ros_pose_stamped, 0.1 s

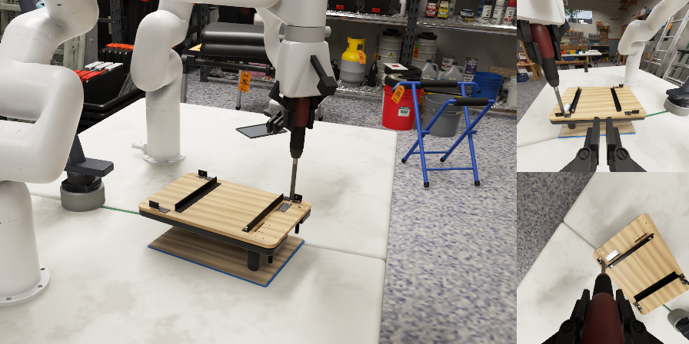R 501 1 283, 3 -3 -100, -76 -65 0, 33. L 419 172 202, -26 -95 -18, -97 26 0, 8. Camera 670 -1010 610, -22 89 -40, 96 26 5
right_pose: {position: {x: 0.5011, y: 0.0009, z: 0.2829}, orientation: {x: 0.907, y: -0.421, z: 0.017, w: 0.007}}
right_gripper: {position: 0.0334}
left_pose: {position: {x: 0.4195, y: 0.1716, z: 0.2025}, orientation: {x: 0.468, y: -0.610, z: 0.389, w: 0.507}}
left_gripper: {position: 0.0080}

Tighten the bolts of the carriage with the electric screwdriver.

right_pose: {position: {x: 0.5016, y: 0.0013, z: 0.2871}, orientation: {x: 0.907, y: -0.421, z: 0.018, w: 0.007}}
right_gripper: {position: 0.0000}
left_pose: {position: {x: 0.4197, y: 0.1717, z: 0.2026}, orientation: {x: 0.469, y: -0.610, z: 0.388, w: 0.507}}
left_gripper: {position: 0.0090}
